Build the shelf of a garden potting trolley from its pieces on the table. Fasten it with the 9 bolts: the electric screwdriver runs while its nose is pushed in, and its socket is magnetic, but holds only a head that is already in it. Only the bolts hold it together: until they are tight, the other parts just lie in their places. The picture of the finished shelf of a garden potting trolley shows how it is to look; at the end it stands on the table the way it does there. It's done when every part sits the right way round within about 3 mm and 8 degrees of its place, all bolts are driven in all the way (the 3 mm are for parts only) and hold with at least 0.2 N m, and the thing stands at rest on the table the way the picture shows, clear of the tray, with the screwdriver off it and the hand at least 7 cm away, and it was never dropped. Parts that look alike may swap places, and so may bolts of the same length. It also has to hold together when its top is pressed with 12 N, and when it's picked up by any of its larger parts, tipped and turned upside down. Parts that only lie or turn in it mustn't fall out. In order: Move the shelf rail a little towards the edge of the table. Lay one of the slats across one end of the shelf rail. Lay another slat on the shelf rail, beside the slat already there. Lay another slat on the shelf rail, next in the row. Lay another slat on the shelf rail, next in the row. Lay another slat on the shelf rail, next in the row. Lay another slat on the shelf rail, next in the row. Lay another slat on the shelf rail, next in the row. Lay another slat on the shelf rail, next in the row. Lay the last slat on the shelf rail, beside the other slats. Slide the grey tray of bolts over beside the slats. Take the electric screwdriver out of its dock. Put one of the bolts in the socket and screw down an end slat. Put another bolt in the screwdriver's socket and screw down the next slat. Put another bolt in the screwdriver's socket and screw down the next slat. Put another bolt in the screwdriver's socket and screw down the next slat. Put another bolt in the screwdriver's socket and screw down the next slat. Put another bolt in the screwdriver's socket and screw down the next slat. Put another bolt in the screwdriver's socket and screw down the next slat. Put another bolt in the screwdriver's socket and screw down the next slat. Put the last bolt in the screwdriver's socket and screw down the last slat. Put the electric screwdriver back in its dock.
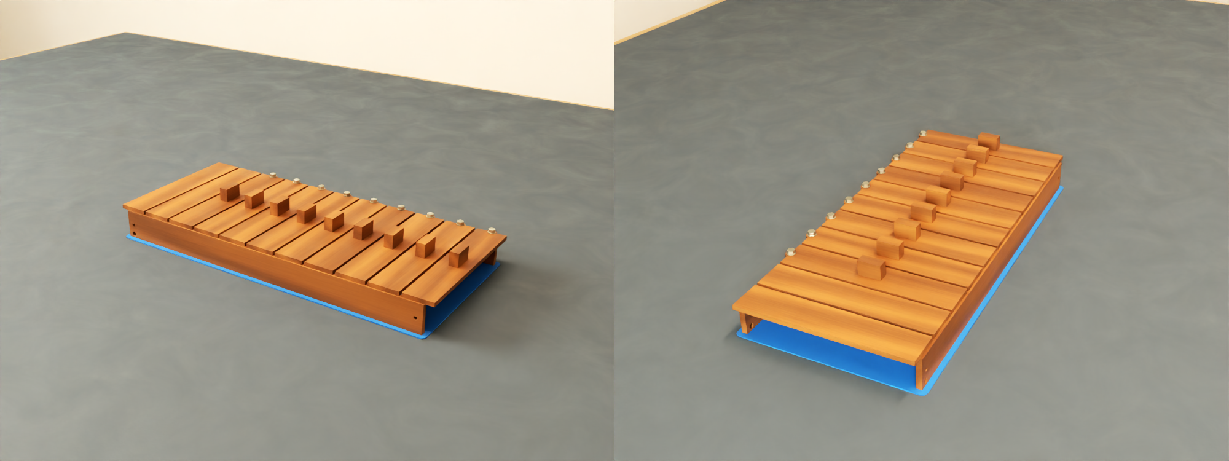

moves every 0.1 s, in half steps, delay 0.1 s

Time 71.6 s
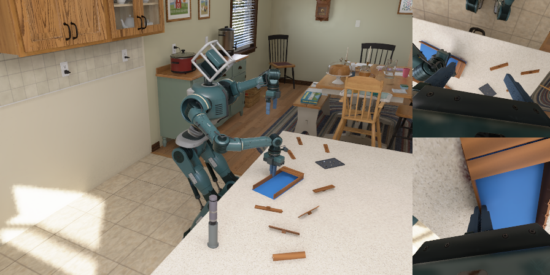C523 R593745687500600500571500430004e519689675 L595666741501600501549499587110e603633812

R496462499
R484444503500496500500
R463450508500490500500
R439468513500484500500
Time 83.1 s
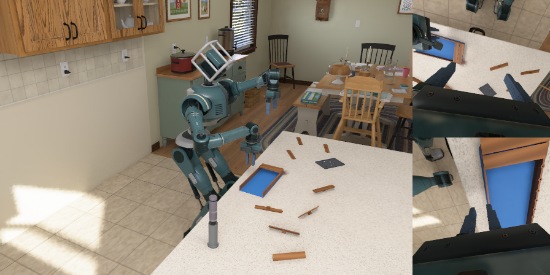C523 R561730693501600500587499451024e492683663 L595666741501600501549499587110e603633812

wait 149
L502502502500498500500
L508508509500494500500e501492514
L518516519500486500491e504488528
L534528536500474500500
L547540549500462500485
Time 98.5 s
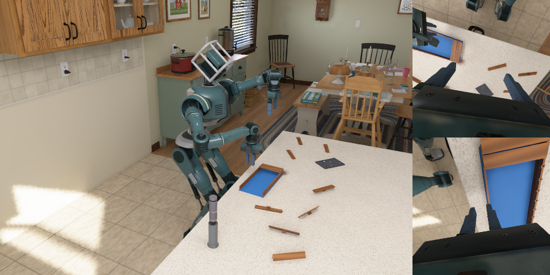C523 R561730693501600500587499451024e492683663 L598668744501600501543499590104e603632815

L555550558500456500500
L555550558500454500493
L558554559500452500500
L560554559500452500493e513522563
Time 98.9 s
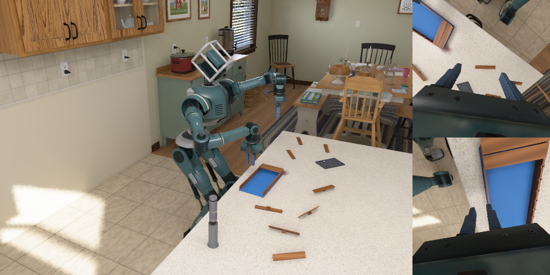C523 R561730693501600500587499451024e492683663 L609678756500600501512499599087e608636828

L559552557500452500500
L559550557500452500493
L558552559500452500500
L558554561500454500493
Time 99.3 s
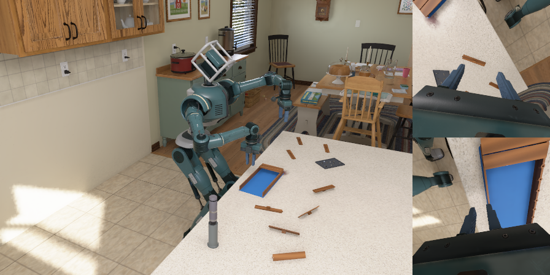C523 R561730693501600500587499451024e492683663 L621689768500600501477499597072e610641840

L558552561500454500500
L560550563500452500493
L558552561500452500500
L558552561502452500493e496518540
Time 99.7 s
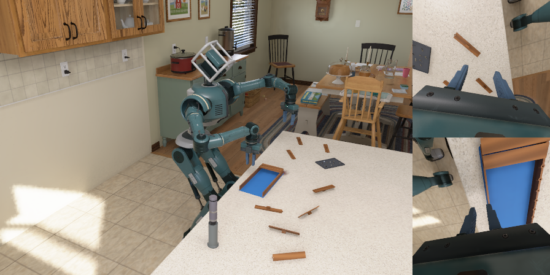C523 R561730693501600500587499451024e492683663 L633700781499600501445499584058e611647852

L558552561502454500500
L560552563500454500493
L558556563500452500500
L558554561500452498493
